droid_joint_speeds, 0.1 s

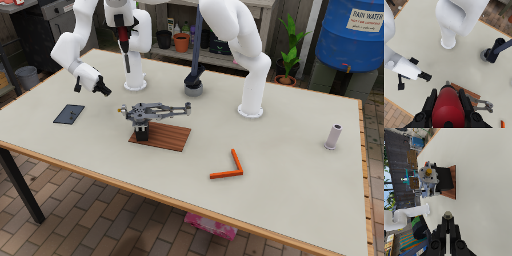R joints -3 -7 -25 149 48 76 -58, 360 -295 150, 2 84 -55, 4 -55 -84, 5. L joints 34 30 37 51 4 101 98, 316 -183 423, -32 -19 -93, -52 86 1, 37. Camera 1286 499 881, -72 -28 -64, -37 93 0

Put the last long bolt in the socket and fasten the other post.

[0.04, -0.01, -0.06, 0.13, 0.21, 0.18, -1.17, 1.00, 0.00, 0.00, 0.00, 0.00, 0.00, 0.00, 0.00, 0.69]
